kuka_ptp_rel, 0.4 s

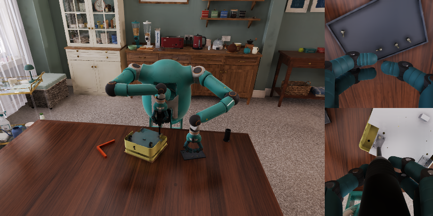R joints 91 36 -71 117 -91 93 3, 331 -16 190, -1 -3 -100, 9 -100 2, 21, tips 0 -19 146, 12 21 146, -12 17 147. L joints 69 56 -73 100 76 -77 -40, 448 207 47, 0 1 -100, 16 99 1, 5, tips 0 12 129, 12 -10 131, -12 -10 131. Torso joints 479. Base. Camera 1551 108 922, -89 -8 -46, -9 100 1

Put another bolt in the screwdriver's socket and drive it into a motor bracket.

R: PTP_REL {A1 -0.17, A2 -0.03, A3 -0.15, A4 0.05, A5 -0.24, A6 -0.11, A7 0.03}
R: GRIP(6.5)
L: GRIP(4.8)
